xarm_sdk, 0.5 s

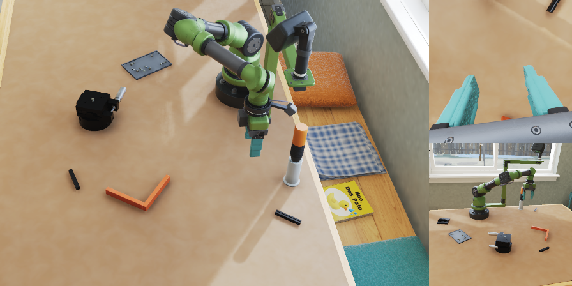R 46 409 166, 0 0 -100, 0 100 0, 60. Camera 364 1585 1354, -13 -70 -70, -99 14 4
arm.set_servo_cartesian([46.2, 409.5, 165.6, -179.8, 0.0, 180.0])
arm.set_gripper_position(545)

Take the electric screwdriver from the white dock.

arm.set_servo_cartesian([-3.1, 409.7, 163.3, -179.8, 0.0, 179.9])
